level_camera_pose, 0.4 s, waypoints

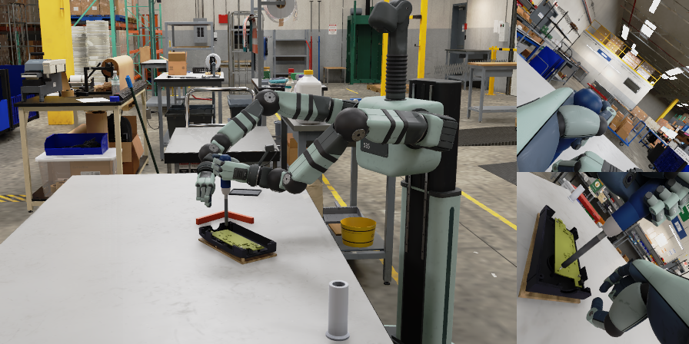R -155 506 1784, -2 95 -32, -6 -32 -95, 4, tips 14 27 90, 15 51 91, 6 36 63, -9 33 55. L -132 357 1771, -71 -14 69, 68 12 72, 0, tips 31 -55 85, 17 -29 64, 5 -27 62, -7 -24 58. Base. Camera 589, 0 22 98, 100 1 0
R461626696498595468494468405004t500500500i500500500m500500500r500500500 L467589693429486569568512572000t500500500i500500500m500500500r500500500 B500500500

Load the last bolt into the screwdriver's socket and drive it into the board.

Ri500499500r500501499 L467590693429486569568511572000t498491494i502493478m500490485r498486487
